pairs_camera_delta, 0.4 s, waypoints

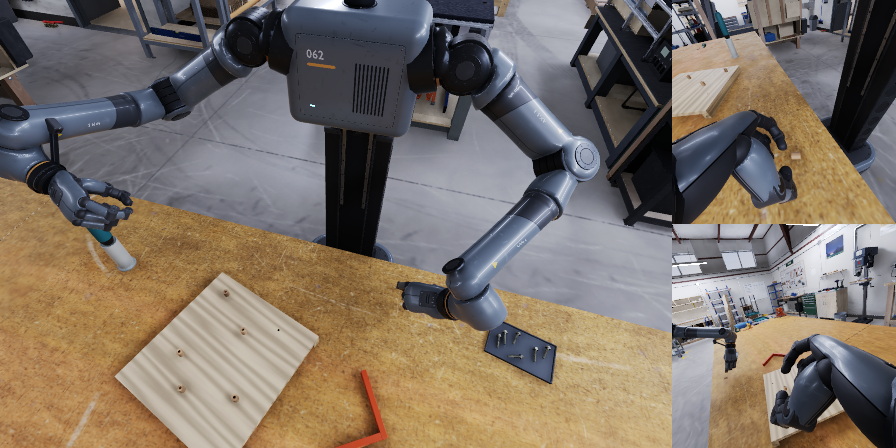R -405 -29 658, 75 24 62, 38 61 -69, 13, tips 18 26 108, 26 67 109, 6 43 74, -13 40 66. L 207 177 822, 19 28 94, 96 12 -23, 12, tips 18 -26 108, 26 -66 109, 6 -44 75, -13 -41 66. Base. Camera 1542, 2 -65 -76

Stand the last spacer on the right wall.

R: position x=-28 y=-19 z=-5 rotation rx=+4.1 ry=+20.1 rz=+5.2 thumb thumb_x=+0 thumb_y=+1 thumb_z=+0 index index_x=+0 index_y=+0 index_z=+0 middle middle_x=+0 middle_y=+0 middle_z=+0 ring ring_x=+0 ring_y=+0 ring_z=-1 | L: position x=-1 y=-2 z=+22 rotation rx=+1.1 ry=+5.4 rz=+5.0 grip=+1 thumb thumb_x=-1 thumb_y=+1 thumb_z=-1 index index_x=+0 index_y=+0 index_z=+0 middle middle_x=+0 middle_y=+0 middle_z=+0 ring ring_x=+0 ring_y=+0 ring_z=+0 | base forward=+0 left=+0 turn_left=+0.0
